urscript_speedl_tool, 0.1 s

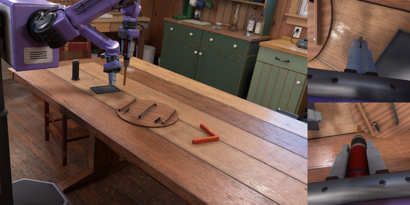R -85 367 1446, 0 100 -1, 74 -1 -67, 31. L -159 576 1578, 11 79 -61, -75 47 47, 2. Base. Camera 639, 5 38 92, 99 -12 0

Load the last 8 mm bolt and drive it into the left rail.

speedl(in_tool([-0.013, -0.136, 0.010, 0.00, 0.00, 0.00]), a=5) # right
rq_move(255) # right
speedl(in_tool([0.025, -0.029, 0.029, 0.29, 0.46, -0.91]), a=5) # left
rq_move(245) # left
set_base([0.000, 0.000, 0.00])
